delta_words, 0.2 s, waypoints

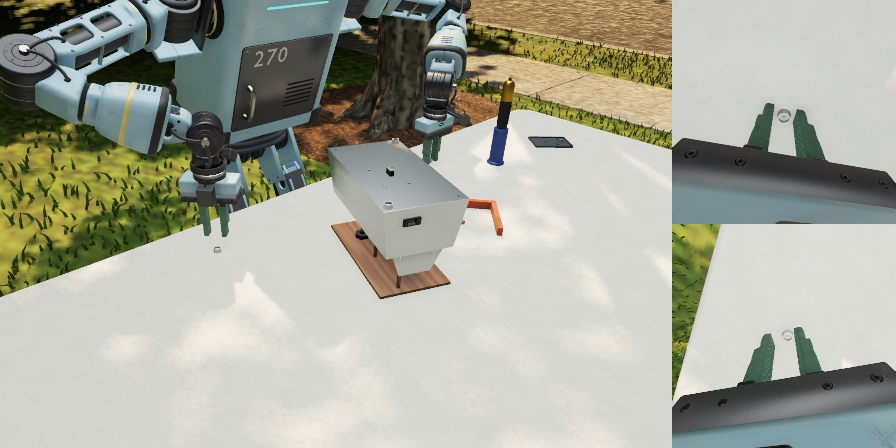R -239 575 955, 0 100 1, 100 0 -9, 26. L 276 608 1415, 0 100 0, -75 0 -66, 25. Base. Camera 620, 1 51 86, 100 -1 0

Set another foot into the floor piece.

R right 0 tipaway 0 L right 0 tipaway 0 open 1
